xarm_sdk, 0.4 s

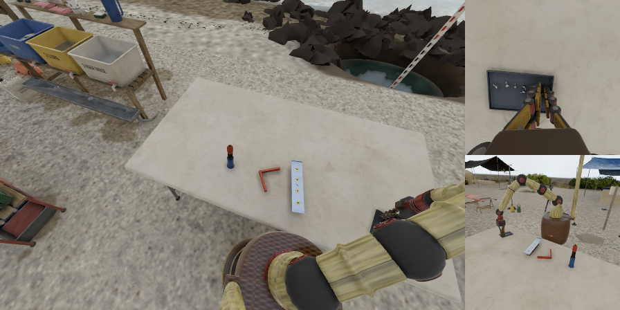R 382 -556 21, 0 0 -100, 95 -33 0, 6. Base. Camera 44 194 970, 52 9 -85, 16 -99 0
arm.set_servo_cartesian([382.4, -556.5, 21.4, 179.8, -0.1, 71.0])
arm.set_gripper_position(41)
base.move(0.0, 0.0, 0.0)

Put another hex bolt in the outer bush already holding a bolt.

arm.set_servo_cartesian([386.5, -554.0, 32.2, 179.9, -0.2, 65.8])
arm.set_gripper_position(45)
